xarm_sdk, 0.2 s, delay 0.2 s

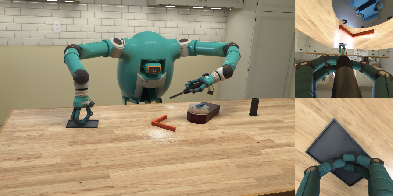R 566 -468 4, 0 0 -100, 63 -78 -1, 0, tips 0 -5 128, 12 5 129, -12 5 129. L 576 67 158, 1 -92 -40, 100 2 -1, 19, tips 0 20 129, 12 -17 130, -12 -14 130. Base. Camera 1915 -524 527, -92 26 -28, 26 97 4
right.set_servo_cartesian([566.0, -468.3, 3.5, -179.7, 0.0, 38.9])
right.set_gripper_position(0)
right.move_thumb(0.0, -5.2, 128.0)
right.move_index(11.5, 5.4, 129.2)
right.move_middle(-11.5, 5.4, 129.3)
left.set_servo_cartesian([575.8, 67.1, 157.8, -178.7, 66.2, 92.2])
left.set_gripper_position(127)
left.move_thumb(0.0, 20.3, 129.0)
left.move_index(11.5, -17.2, 130.1)
left.move_middle(-11.5, -14.1, 130.1)
base.move(0.0, 0.0, 0.0)

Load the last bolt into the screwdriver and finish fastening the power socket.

right.set_servo_cartesian([566.2, -468.2, 12.7, -179.7, -0.1, 38.9])
right.set_gripper_position(1)
right.move_thumb(0.0, -4.5, 127.6)
right.move_index(11.5, 4.7, 128.7)
right.move_middle(-11.5, 4.7, 129.0)
left.set_servo_cartesian([575.5, 67.2, 158.6, -178.9, 66.1, 92.1])
left.set_gripper_position(27)
left.move_thumb(0.0, 7.1, 122.5)
left.move_index(11.5, -2.3, 121.2)
left.move_middle(-11.5, -6.3, 126.5)
